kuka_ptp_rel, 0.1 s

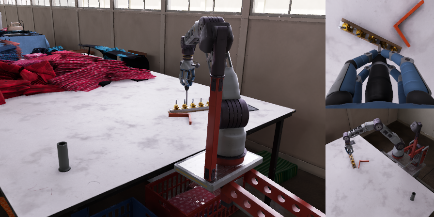R joints 30 36 77 -1 67 -126, 873 -322 181, 0 -2 -100, -12 99 -2, 5, tips 19 -11 146, 18 10 145, -18 11 145, -18 -12 146. Torso joints 297. Base. Camera -368 975 635, 71 -63 -33, -66 -75 2

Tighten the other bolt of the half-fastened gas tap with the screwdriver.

PTP_REL {A1 0.00, A2 0.08, A3 0.16, A4 0.00, A5 -0.24, A6 0.01}
GRIP(0.0)
